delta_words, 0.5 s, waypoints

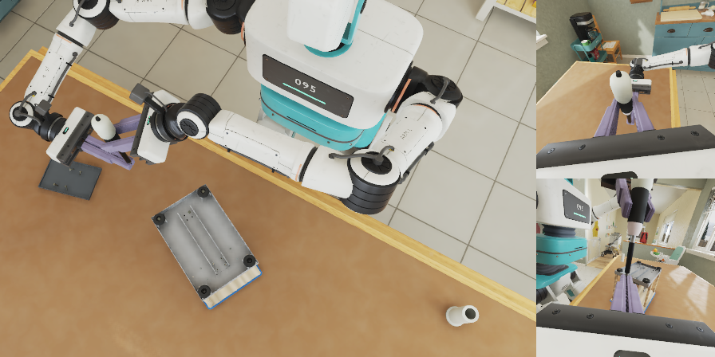R -322 1009 403, 91 12 -41, -41 -1 -91, 2. L -315 870 400, -78 62 12, 16 1 99, 29. Base. Camera 1220, 0 94 34, 100 0 0

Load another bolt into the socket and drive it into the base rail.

R left 2 up 12 tipaway 0 close 2 L right 1 up 2 tipaway 0 close 29
